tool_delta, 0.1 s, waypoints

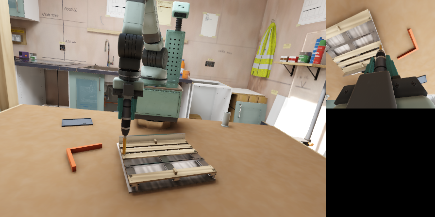R -102 211 612, -1 100 1, -98 -1 -17, 31. Camera 1160, 3 27 96, 99 -11 0

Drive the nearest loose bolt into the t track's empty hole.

R500500500501501500469
